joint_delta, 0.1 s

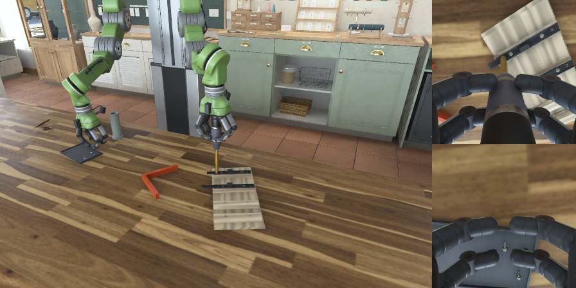R joints -19 -11 53 40 35 -105 -34, 442 -64 27, -9 1 -100, 8 100 0, 10, tips 18 -13 131, 18 13 131, -18 13 131, -18 -13 131. L joints 38 -7 52 60 47 -130 -85, 421 464 150, 0 2 -100, 9 100 2, 13, tips 18 16 128, 18 -13 128, -18 -12 128, -18 14 129. Torso joints 794. Base. Camera 1219 851 589, -80 -39 -46, -43 90 -1

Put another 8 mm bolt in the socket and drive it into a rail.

R501512477495491527485501t500500500i500500500m500500500r500500500 L500500487486475539475487t500497499i499507497m499506497r499492495 T512 B500500500
